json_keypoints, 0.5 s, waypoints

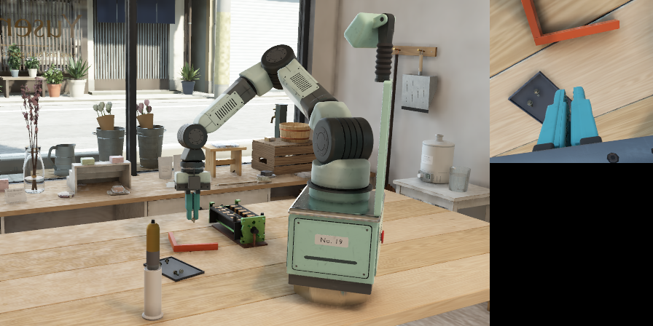R 417 -115 124, -6 10 -99, -88 -47 0, 8. Camera -153 1513 623, 25 -95 -20, -97 -26 3
{"arm": {"points": [423.4, -126.9, 243.5, 428.9, -108.3, 124.2, 404.2, -121.5, 124.3]}}

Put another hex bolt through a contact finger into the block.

{"arm": {"points": [392.3, -161.0, 258.2, 403.0, -178.5, 139.3, 377.3, -177.0, 139.5]}}
